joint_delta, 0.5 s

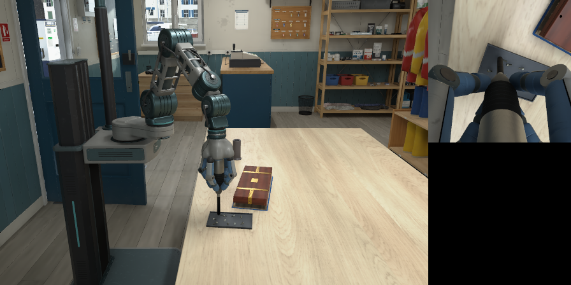R joints 29 21 23 114 2 39 -22, 435 -379 882, 3 -7 -100, 86 -50 6, 25, tips 0 -27 156, 29 0 157, 0 17 157, -16 0 157. Torso joints 588. Base. Camera 430 -1495 1374, -1 95 -30, 100 1 -1

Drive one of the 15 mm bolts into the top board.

R488486521466502513515485t500527485i453499465m501462472r534499476 B500500500
